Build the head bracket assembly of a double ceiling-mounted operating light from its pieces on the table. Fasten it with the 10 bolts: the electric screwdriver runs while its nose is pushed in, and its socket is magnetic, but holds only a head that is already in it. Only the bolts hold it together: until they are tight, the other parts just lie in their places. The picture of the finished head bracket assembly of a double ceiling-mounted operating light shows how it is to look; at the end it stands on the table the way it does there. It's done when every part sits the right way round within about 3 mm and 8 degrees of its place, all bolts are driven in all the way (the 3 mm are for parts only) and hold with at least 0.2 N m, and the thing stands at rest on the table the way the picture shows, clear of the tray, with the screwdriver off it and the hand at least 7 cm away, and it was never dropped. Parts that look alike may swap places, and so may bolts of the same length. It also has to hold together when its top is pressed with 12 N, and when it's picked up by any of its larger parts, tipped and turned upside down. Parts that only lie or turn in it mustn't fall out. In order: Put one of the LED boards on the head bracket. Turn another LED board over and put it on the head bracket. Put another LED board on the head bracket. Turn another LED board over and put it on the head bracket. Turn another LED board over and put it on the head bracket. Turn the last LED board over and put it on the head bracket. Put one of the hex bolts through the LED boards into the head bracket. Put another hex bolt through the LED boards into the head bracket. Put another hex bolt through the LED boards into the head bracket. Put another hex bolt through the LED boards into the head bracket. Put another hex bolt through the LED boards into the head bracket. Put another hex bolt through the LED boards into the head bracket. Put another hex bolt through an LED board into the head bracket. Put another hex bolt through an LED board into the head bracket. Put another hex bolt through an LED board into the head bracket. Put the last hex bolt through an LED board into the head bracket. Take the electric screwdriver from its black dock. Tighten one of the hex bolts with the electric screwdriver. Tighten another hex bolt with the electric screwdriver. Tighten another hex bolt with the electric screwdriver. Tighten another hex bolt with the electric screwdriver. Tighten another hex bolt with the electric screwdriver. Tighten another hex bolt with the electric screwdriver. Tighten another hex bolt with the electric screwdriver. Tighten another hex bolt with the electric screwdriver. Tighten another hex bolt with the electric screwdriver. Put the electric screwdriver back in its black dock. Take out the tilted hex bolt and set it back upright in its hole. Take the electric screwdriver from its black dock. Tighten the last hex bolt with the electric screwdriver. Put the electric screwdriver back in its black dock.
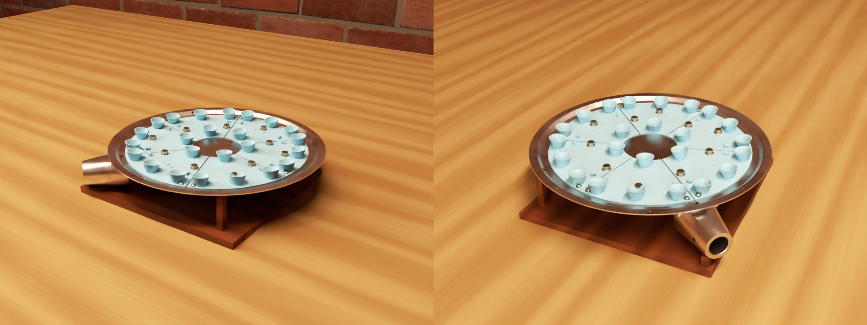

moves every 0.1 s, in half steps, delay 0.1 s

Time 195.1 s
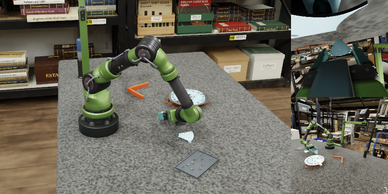C525 R526683596468548581407500463081e502592545

R504508488464500486500
R504508488462498485500
R504510490462500485500
R503510492464500486500
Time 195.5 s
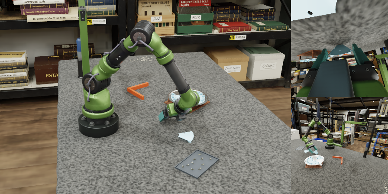C525 R527684594474572564407500462081e497581555

R503510490464500486500
R503510490464500484500
R503510492462500485500
R504510494462500485500
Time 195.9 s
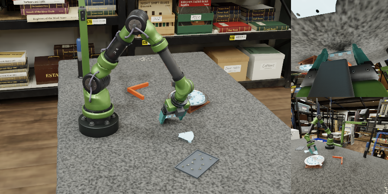C525 R528687592483589542407500463081e492573565

R502510495464500486500
R502512493464500486500
R502512493464500486500
R501510497467500487500
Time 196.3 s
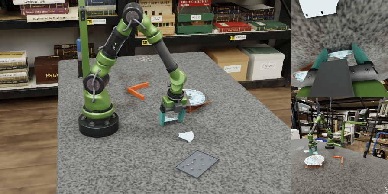C525 R528689590493598516407500463081e488569576

R502508499475500491500
R501506497484500493513
R499504498
hold
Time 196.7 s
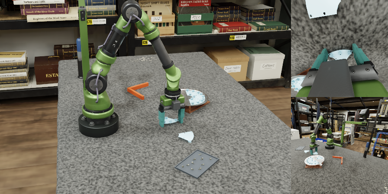C525 R528691590500600500407500462082e486568585

hold
hold
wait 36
R500492500
R500482500500500500460
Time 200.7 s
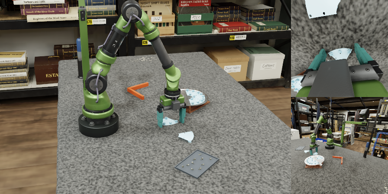C525 R528691590500600500407500463094e486568585

R500478500500490500460
R500482504500478500460
R497488510500462500500
R495492515500446500460
